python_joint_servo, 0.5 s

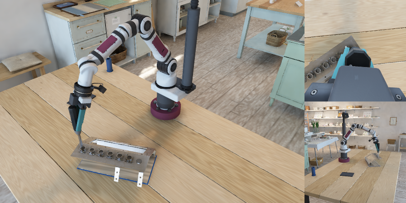R joints -1 29 84 -20 55 0, 527 -12 227, 35 -6 -94, -19 -98 -1, 28. Camera 838 678 850, -59 -55 -59, -68 73 0
arm.servo_j([-0.010, 0.511, 1.463, -0.351, 0.952, 0.000])
arm.gripper.move(0.028)

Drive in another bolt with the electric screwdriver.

arm.servo_j([-0.008, 0.517, 1.464, -0.342, 0.949, -0.004])
arm.gripper.move(0.000)
